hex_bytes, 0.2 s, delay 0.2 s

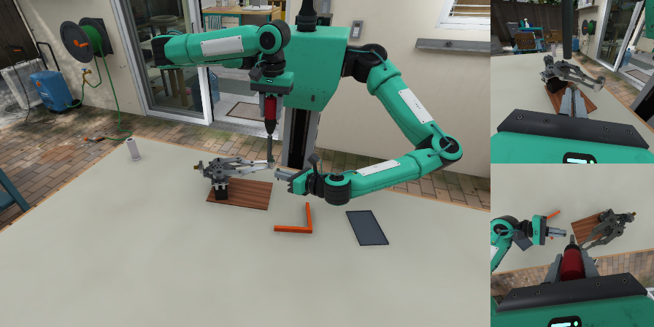R 66 353 702, 0 100 0, -93 0 37, 37. L 102 573 685, -71 24 66, 70 15 70, 5. Base. Camera 1510, -2 61 79, 100 3 0

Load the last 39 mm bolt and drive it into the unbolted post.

800800800800800800FFF83D7E286480D86877EFFF800800800
